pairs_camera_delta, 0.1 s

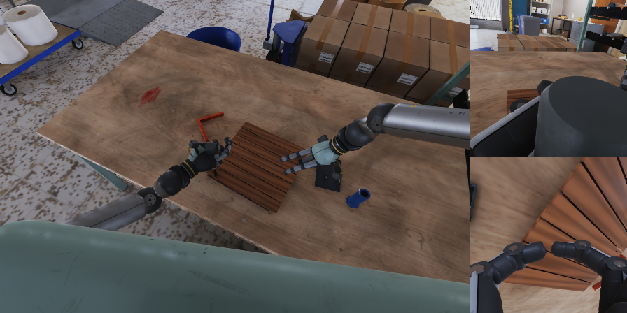R 254 38 771, -43 46 78, -88 -1 -48, 5, tips 0 -12 129, 23 102 129, 0 10 131, -23 103 129. L -26 -56 713, 74 -59 33, 68 61 -42, 0, tips 0 -2 138, 23 31 54, 0 16 79, -23 34 49. Base. Camera 773, 0 -52 -86

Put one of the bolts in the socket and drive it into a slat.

R: position x=+32 y=-3 z=+7 rotation rx=+6.0 ry=-3.5 rz=-20.0 grip=+1 thumb thumb_x=+0 thumb_y=+0 thumb_z=+0 index index_x=+0 index_y=+0 index_z=+0 middle middle_x=+0 middle_y=+0 middle_z=+0 ring ring_x=+0 ring_y=-1 ring_z=+0 | L: position x=+0 y=+3 z=+4 rotation rx=+0.5 ry=+0.4 rz=-0.1 thumb thumb_x=+0 thumb_y=-15 thumb_z=-7 index index_x=+0 index_y=-41 index_z=-34 middle middle_x=+0 middle_y=-27 middle_z=-60 ring ring_x=+0 ring_y=-47 ring_z=-30 | base forward=+0 left=+0 turn_left=+0.0
